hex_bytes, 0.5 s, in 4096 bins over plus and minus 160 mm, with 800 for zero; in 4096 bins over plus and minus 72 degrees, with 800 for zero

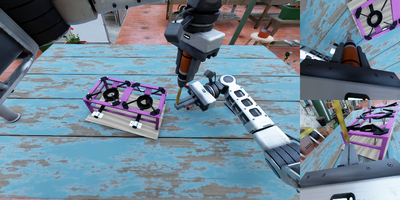R 110 376 288, -91 22 -34, -35 0 94, 2. L 99 218 284, 0 100 0, -54 0 84, 34. Base. Head 0 50. Camera 466, 0 77 64, 100 0 0

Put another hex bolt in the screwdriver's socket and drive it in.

800800800800800800FFF7FB8058548027FE749C77800800800800800
